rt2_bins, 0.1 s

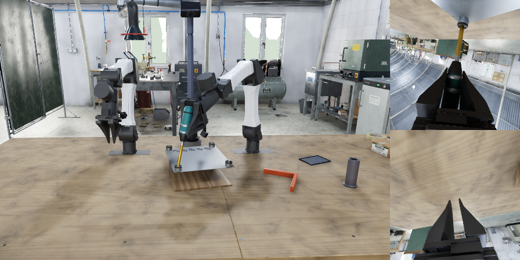R 305 -323 139, 37 -3 -93, 9 100 0, 18. L 442 -35 204, 70 -61 -38, 65 76 -1, 33. Camera 1451 -45 502, -96 4 -27, 4 100 0

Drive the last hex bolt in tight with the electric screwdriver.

0 128 128 128 128 128 128 194 127 129 127 125 125 128 178
